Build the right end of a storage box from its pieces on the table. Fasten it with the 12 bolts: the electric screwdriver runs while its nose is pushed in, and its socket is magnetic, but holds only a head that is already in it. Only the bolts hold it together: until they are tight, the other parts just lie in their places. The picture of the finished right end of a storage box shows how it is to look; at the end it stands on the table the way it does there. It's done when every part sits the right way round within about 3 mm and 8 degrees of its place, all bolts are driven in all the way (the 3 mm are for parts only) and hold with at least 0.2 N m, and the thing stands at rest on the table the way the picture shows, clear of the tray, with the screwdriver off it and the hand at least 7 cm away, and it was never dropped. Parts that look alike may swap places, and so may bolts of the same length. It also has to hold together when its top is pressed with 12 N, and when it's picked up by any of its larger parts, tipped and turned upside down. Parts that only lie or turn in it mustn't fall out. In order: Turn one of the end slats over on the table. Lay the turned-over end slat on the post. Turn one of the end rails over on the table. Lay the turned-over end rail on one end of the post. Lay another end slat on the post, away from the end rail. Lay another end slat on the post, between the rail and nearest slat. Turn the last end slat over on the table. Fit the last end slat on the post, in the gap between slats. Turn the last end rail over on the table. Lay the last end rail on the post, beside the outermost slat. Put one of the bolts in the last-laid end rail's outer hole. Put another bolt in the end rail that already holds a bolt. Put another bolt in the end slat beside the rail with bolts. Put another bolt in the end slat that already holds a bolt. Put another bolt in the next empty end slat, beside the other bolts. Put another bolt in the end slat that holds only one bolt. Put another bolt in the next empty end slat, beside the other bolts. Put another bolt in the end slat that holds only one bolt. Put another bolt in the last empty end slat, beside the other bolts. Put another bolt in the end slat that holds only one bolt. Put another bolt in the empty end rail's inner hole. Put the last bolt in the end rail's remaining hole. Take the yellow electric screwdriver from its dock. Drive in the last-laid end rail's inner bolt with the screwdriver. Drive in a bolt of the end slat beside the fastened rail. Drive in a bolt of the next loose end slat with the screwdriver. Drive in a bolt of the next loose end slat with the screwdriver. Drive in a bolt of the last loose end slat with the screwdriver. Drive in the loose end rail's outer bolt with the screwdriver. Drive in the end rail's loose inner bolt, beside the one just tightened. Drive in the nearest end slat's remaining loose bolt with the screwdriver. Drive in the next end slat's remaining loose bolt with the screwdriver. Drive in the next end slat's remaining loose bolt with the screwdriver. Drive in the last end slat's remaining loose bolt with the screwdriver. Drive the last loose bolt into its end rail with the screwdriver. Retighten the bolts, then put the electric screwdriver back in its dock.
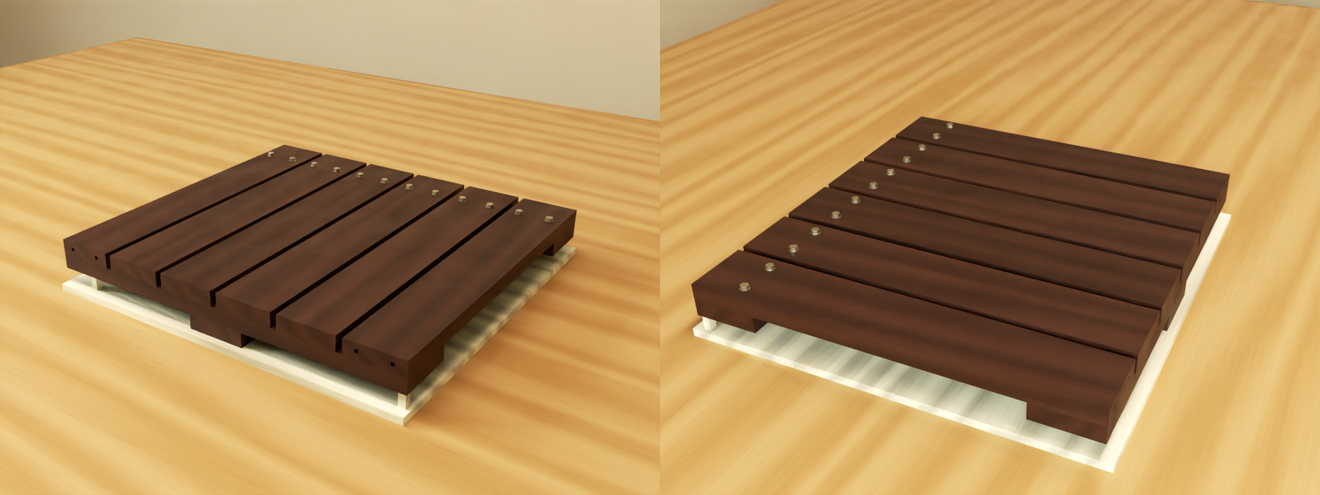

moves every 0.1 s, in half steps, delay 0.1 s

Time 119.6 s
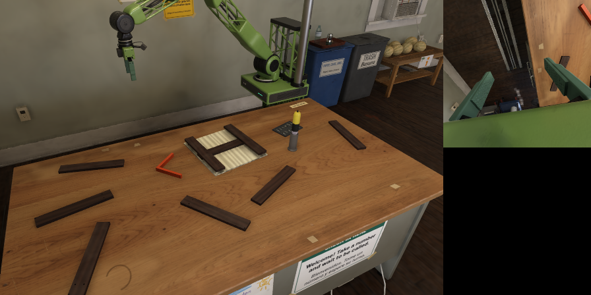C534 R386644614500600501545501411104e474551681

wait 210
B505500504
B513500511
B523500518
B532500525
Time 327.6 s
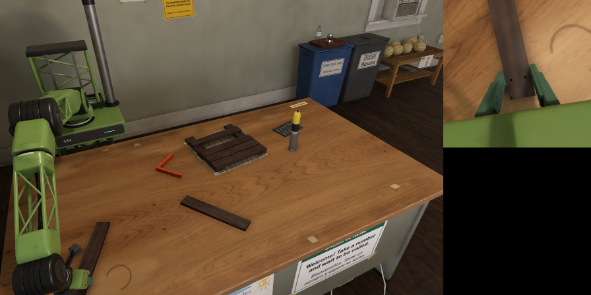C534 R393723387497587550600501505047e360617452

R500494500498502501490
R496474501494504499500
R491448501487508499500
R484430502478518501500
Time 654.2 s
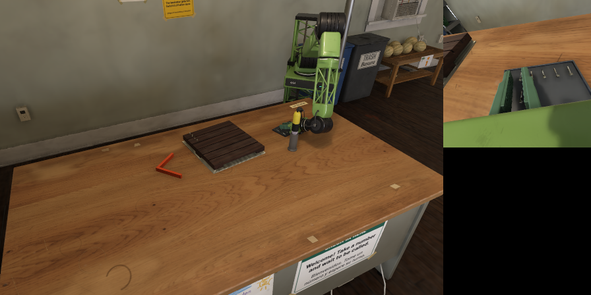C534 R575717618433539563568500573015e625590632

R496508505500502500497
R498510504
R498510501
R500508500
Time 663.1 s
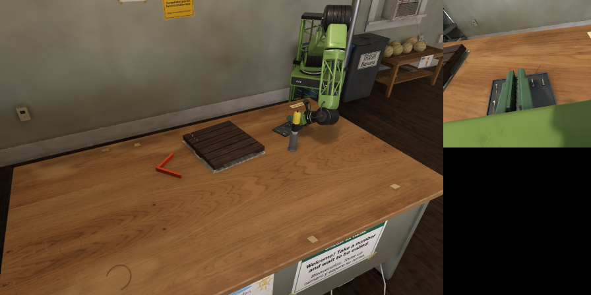C534 R584709625434539565570500571006e634584641

hold
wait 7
R499496498
R493480497497504500500
R487460495495510496500
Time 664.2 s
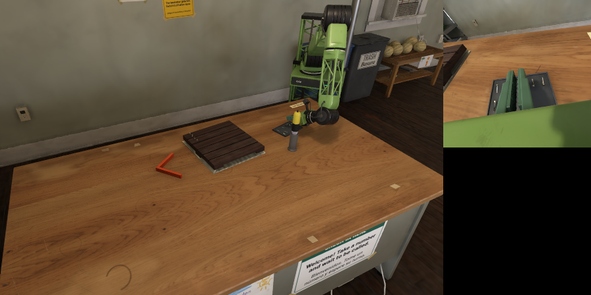C534 R584708625434539565570500571006e634584641

R477436492493514493500
R472422485491516494500
R471412486489520495500
R470410485488520494500
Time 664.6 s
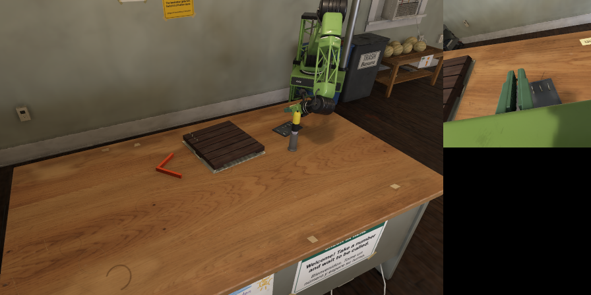C534 R579693623444546569578501563006e629575648

R467410484488520494500
R464412484488522494500
R461418479485526493500
R454420474484530494500
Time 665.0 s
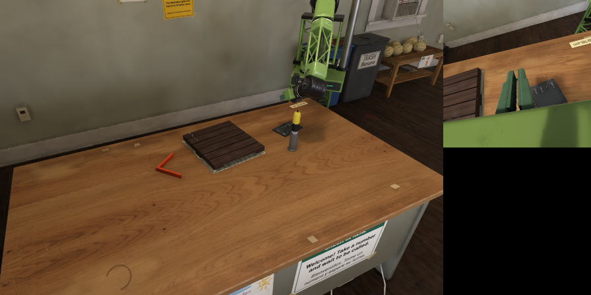C534 R572674619458555572587502549006e622565658

R449424473481532494500
R445430470479534495500
R441434468478536496500
R437442463476538497500
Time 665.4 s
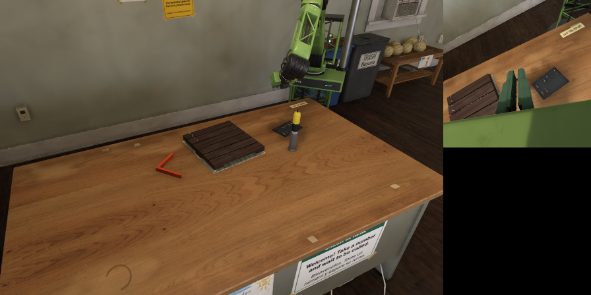C534 R560657613479568570597504525006e611562664

R433448461473542500500
R428454458470544502500
R423468454469546505500
R419478452471546508500
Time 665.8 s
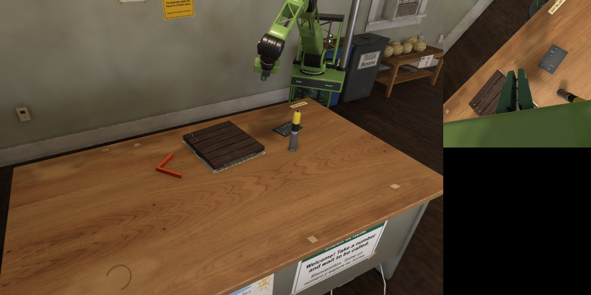C534 R545645604500582558599506492006e597565667

R415490450471548511500
R411502447470548514500
R410512449473548517500
R409524447474548518500
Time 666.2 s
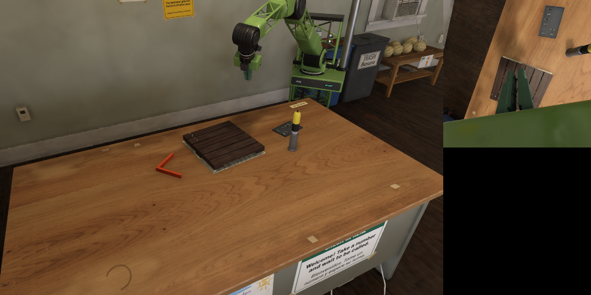C534 R527643593509593537589509456006e583573667

R408534450475548523500
R407544455477548523500
R411556457480546524500
R414566458483542524500
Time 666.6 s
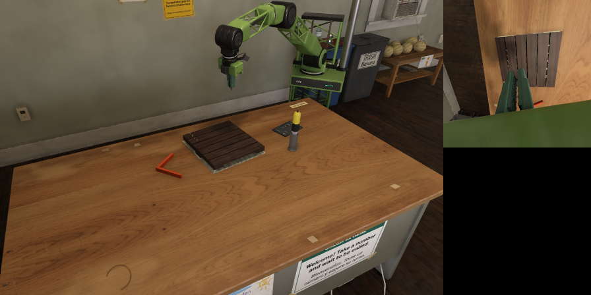C534 R507650583504598518566511425006e572584666

R421572461486540525500
R425578463490538524500
R435584467492532523500
R444590473495528521500
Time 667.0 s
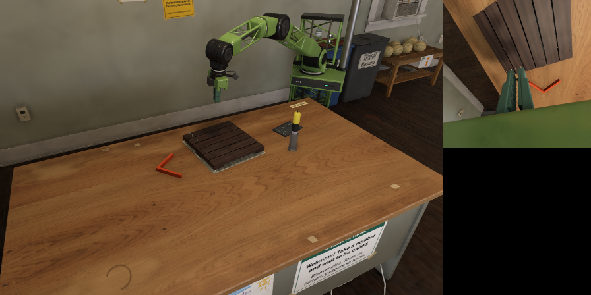C534 R490666575491599510539512409006e564597663

R451590479495526518500
R453600479497524517500
R457596481497522517500
R460594482499520516500
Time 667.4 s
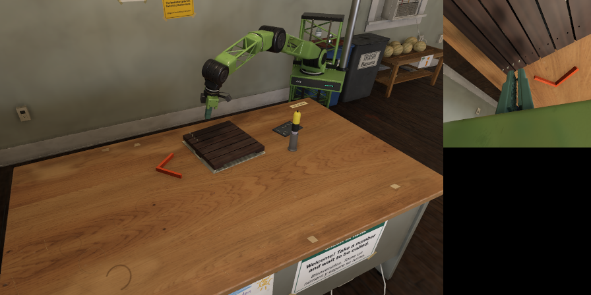C534 R479685570480598509519513403006e560611658

R466592483499516513500
R474586487500512510500
R485564493499508506500
R495546496
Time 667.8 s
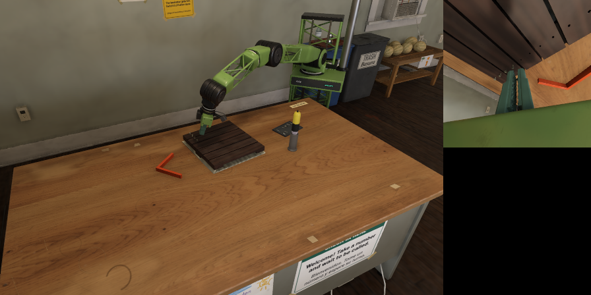C534 R472704567474596512507514401006e557628653

R499524498
hold
R500500500
hold
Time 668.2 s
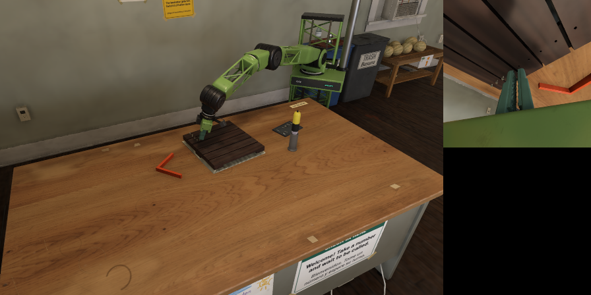C534 R472708567473596511506514401006e556632652

hold
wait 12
R500502500
R499508498
R497512500
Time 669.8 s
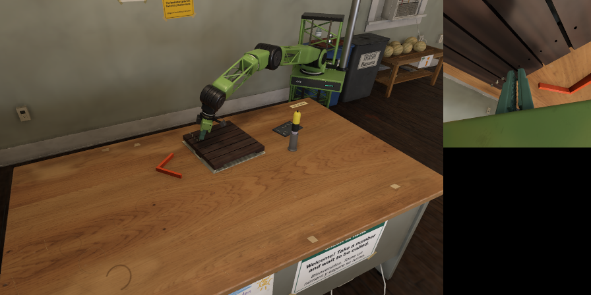C534 R472709567473596511506513401006e556632652

R497512500
R498508501
R500508500
R500506500
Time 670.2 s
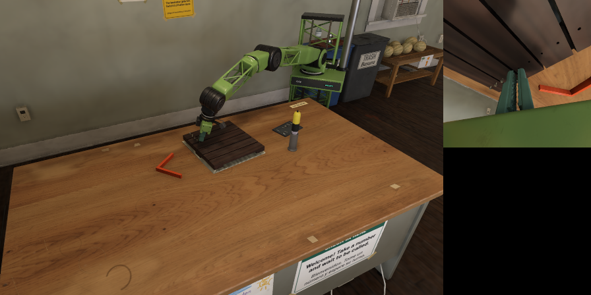C534 R471711567474596511506514401006e556634652

R500506500
R500506500
R500506500
R500506500
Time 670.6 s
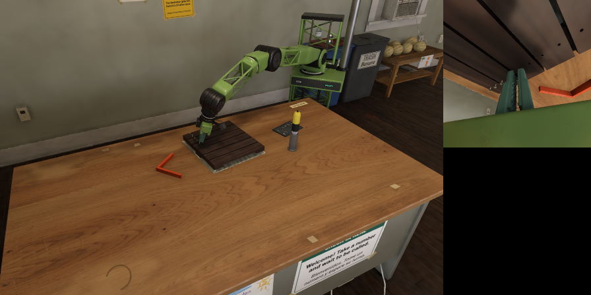C534 R471712567473596511506513401006e556634652

hold
R500508500
R500512500500500500500
R500500500
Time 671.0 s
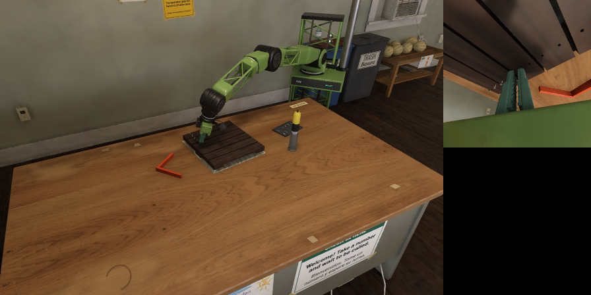C534 R471712567473596511506513401006e556634652

hold
hold
hold
hold
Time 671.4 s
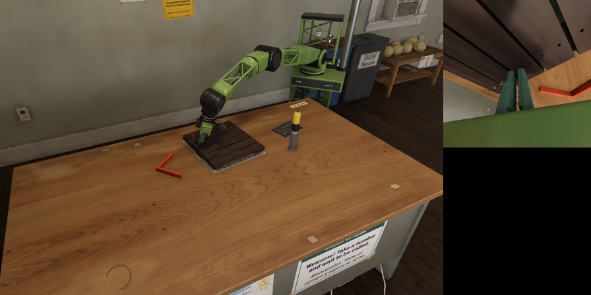C534 R471712567473596511506513401006e556634652

hold
hold
hold
hold
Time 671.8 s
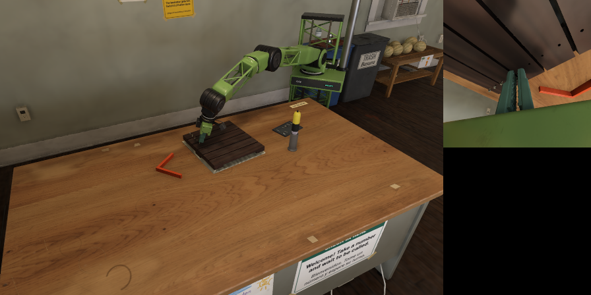C534 R471712567473596511506513401006e556634652

hold
hold
hold
R500498500
R500496500
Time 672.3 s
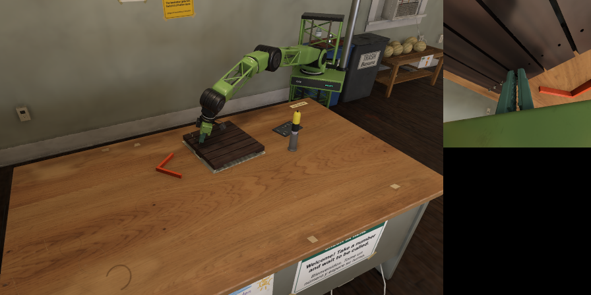C534 R471712567473596511506513401006e556634652

hold
R501500502
R501502502
R500502500
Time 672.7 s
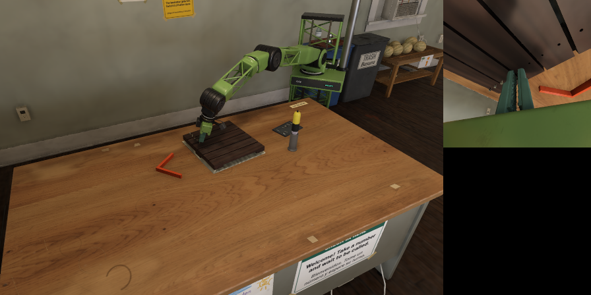C534 R471712567473596511506513401006e556633652

R500504497
R502506499
hold
R500506500
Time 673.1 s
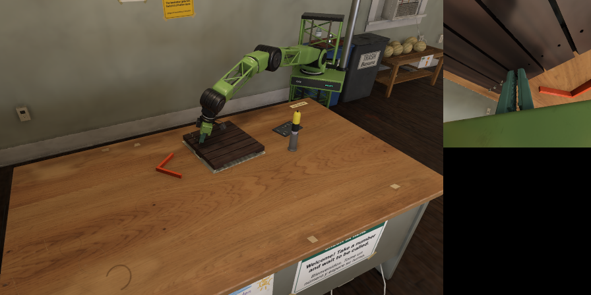C534 R472712567473596511506513401006e556634652

hold
hold
hold
hold
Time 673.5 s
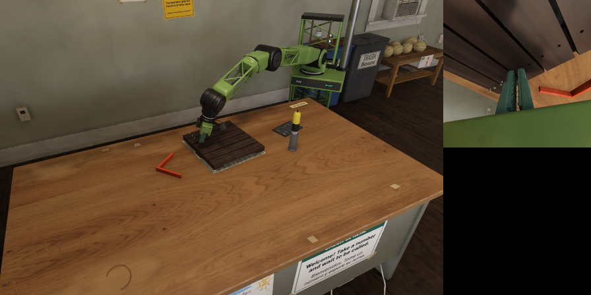C534 R472713567473596511506513401006e556634651

hold
hold
hold
hold
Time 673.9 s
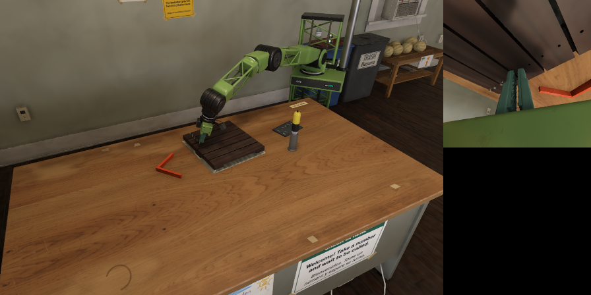C534 R472713567473596511506513401006e556634651

hold
R500504500
R500502500
R500498500
hold
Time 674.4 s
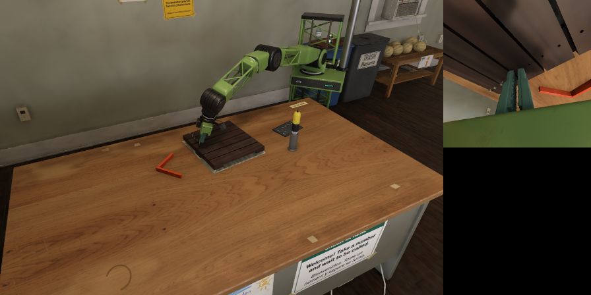C534 R472712567473596511506513401006e556634652

R498500501
hold
R500502500
R500504500
R500506500
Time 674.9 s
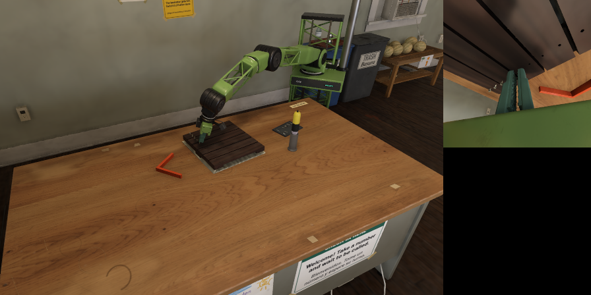C534 R471712567473596511506513401006e556634652

hold
R500508500
hold
hold
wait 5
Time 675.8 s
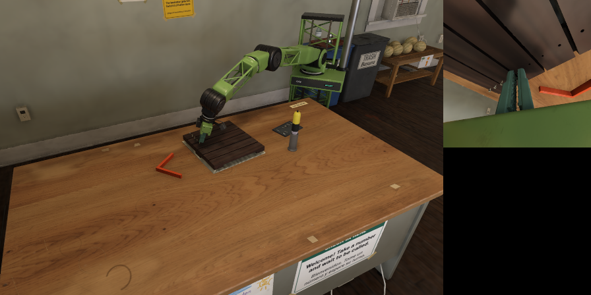C534 R471713567473596511506513401006e556634652

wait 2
R500506500
R500502500
R501500502
R501498502
hold
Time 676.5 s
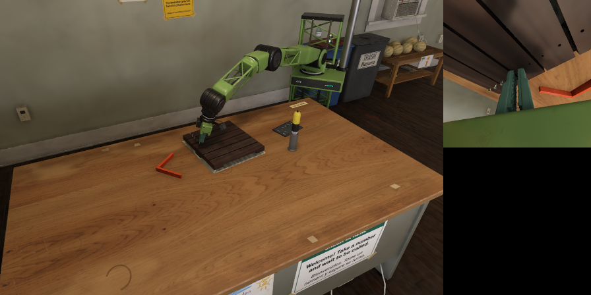C534 R472712567473596511506513401006e556633652

R500500500
R500502500
R500504500
R500504500
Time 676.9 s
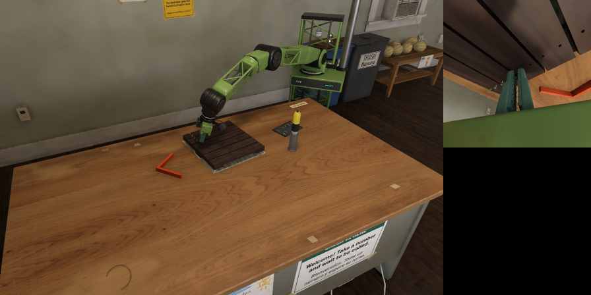C534 R472713567473596511506513401006e556633652

R499504498
hold
hold
R500502500
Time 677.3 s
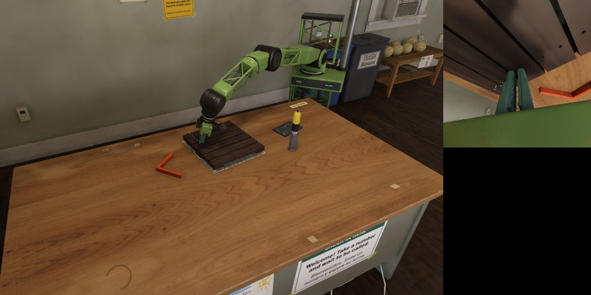C534 R472713567473596512506514401006e556634652

hold
hold
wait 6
R500502500
R500504500
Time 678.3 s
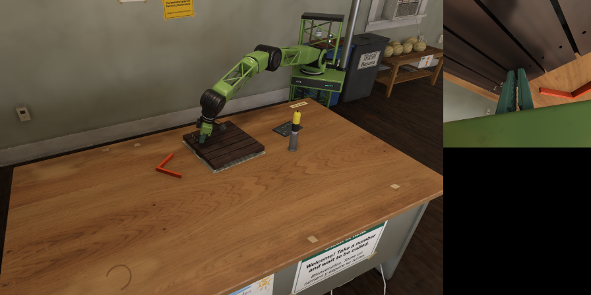C534 R472713567473596511506513401006e556634652

R500504500
R500504500
R500506500
R500506500
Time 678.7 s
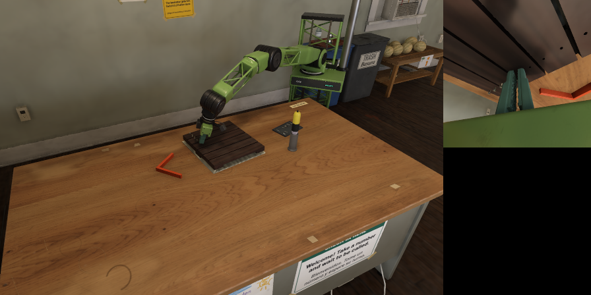C534 R472714567473596511506513401006e556634652

R500506500
R500506500
R500506500
R500500500
hold
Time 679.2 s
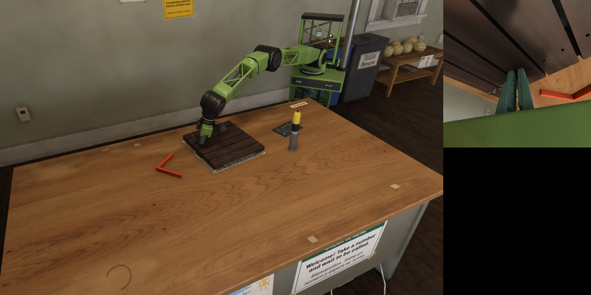C534 R472715567473596511506513401006e556634651

hold
hold
hold
hold
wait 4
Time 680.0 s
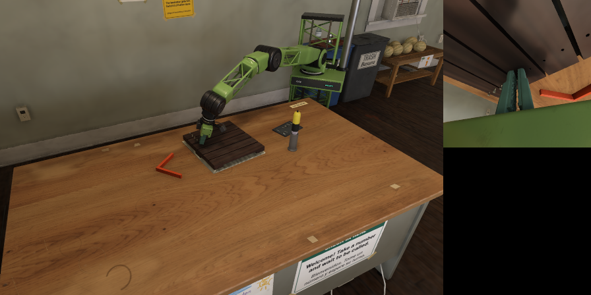C534 R472715567473596511506513401006e556634651

hold
hold
hold
hold
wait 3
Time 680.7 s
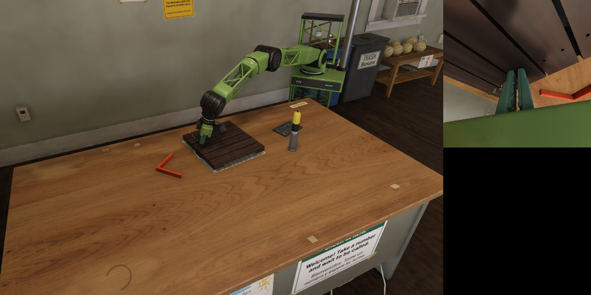C534 R472715567473596511506513401006e556634651

hold
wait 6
R500500500500500500514
R500500500500500500507
R499502498
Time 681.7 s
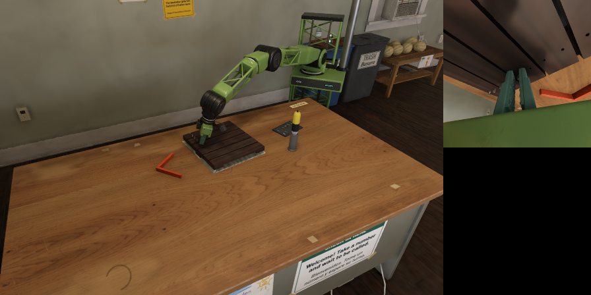C534 R472715567473596511506513401017e556634652

hold
R498496501
R498476501
R502448503501498502500
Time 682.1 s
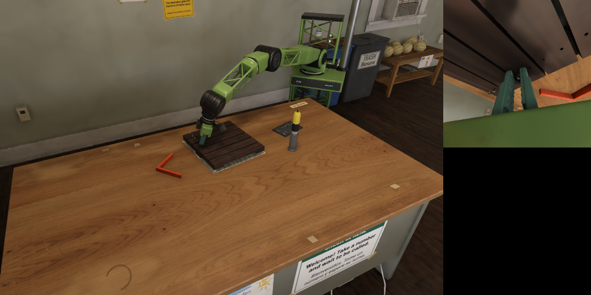C534 R472714567473596511506513401013e556634651

R512420506504494499500
R521406509508490497500
R532402514512486496504
R540400518515484497500
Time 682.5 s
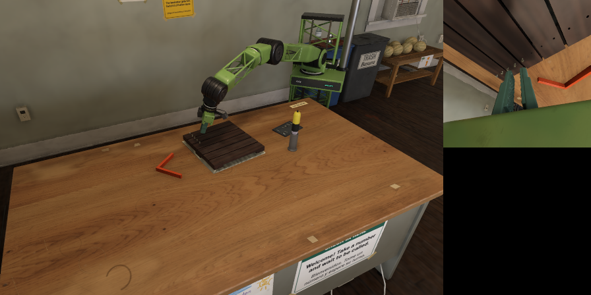C534 R475697568473595514512517402013e558625653

R541400520517484496500
R541404523517482496500
R543408526518478495500
R550408529521476495500
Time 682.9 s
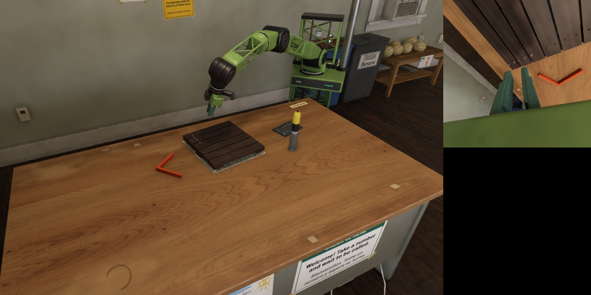C534 R484675573474594521526528408017e565611655

R556418531524474493504
R564422538527470490503
R570428544529468489500
R578434545532466490500
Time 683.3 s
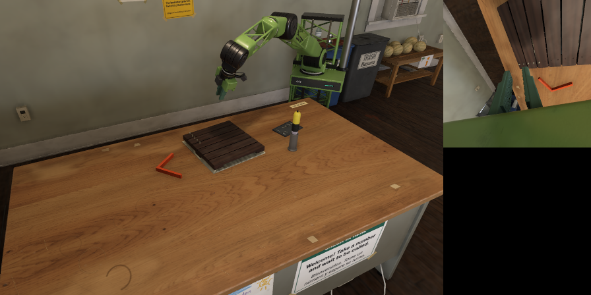C534 R496657581473591533547542422020e573595658

R584446543534462489500
R589458543537460486504
R594468543538460485500
R597482544538458485505
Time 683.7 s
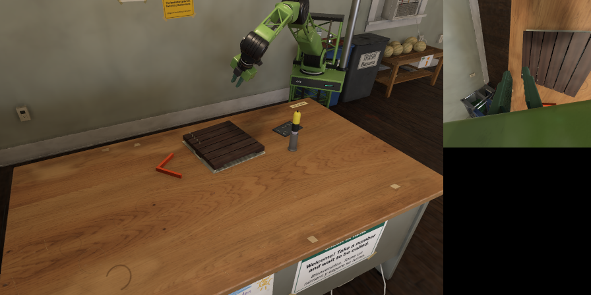C534 R515645591469583546570553452025e587578662

R593494549540458484500
R591508549540460484500
R588524545539462482500
R587534544539462482504
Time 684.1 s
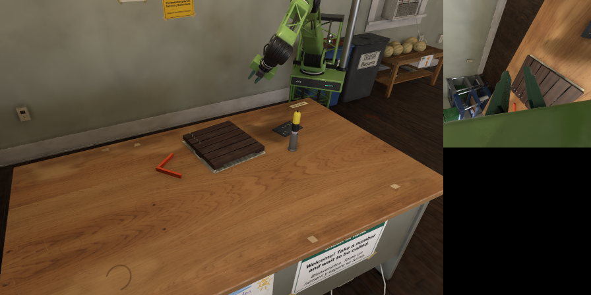C534 R535645601461572558585552492026e601565665

R582546543537464483500
R577556539536468485500
R570564536534470486500
R566572531531474485503
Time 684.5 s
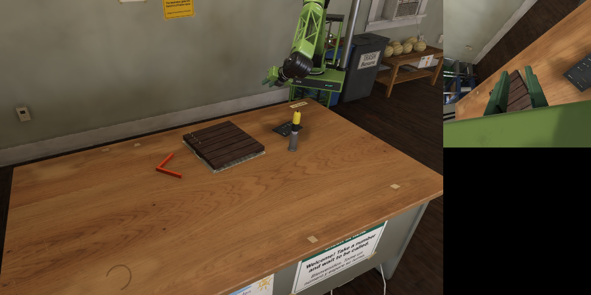C534 R552655610453560565588539528030e613561665

R561576531530476486500
R556578527526478489500
R554582521525480490500
R547586518522482489500
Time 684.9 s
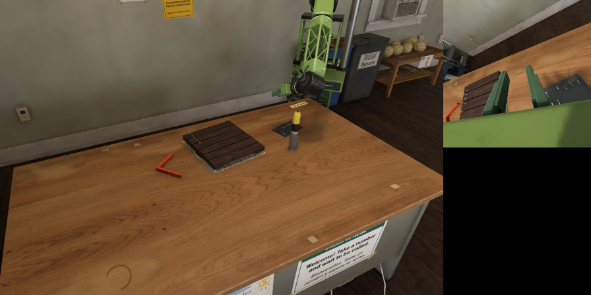C534 R565672616445550567583523551033e621564659

R540590516519486492500
R535592519517488493503
R536598516517486493500
R538596515515488494500
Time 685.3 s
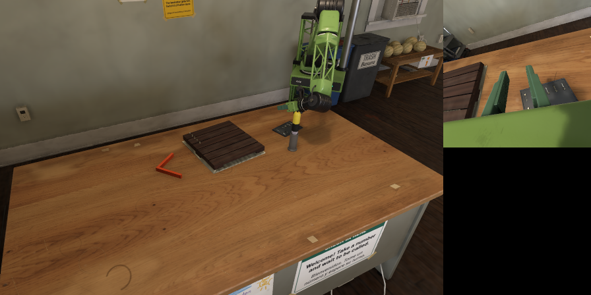C534 R574692620440543567577509563036e626574650

R535592512513490494500
R526582506509492496500
R516562498505496497500
R507542495
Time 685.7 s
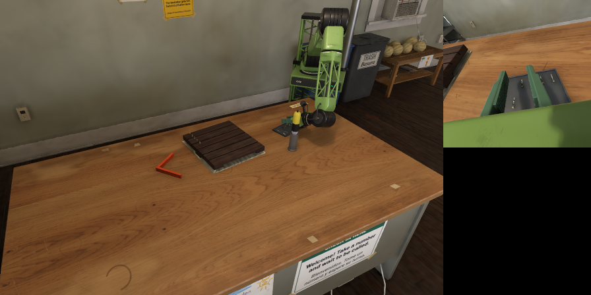C534 R581711622436539567573501569036e631587640

R503518498
R502506499500500500500
R500500500
hold
hold
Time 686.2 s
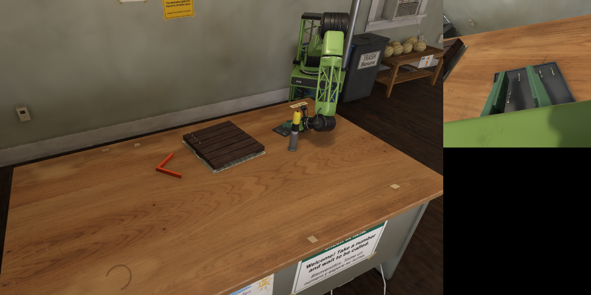C534 R581715621437539567573500569036e631591638

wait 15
R498502501500500500494
R497506502500502500500
R495508503500504500488
R495508503
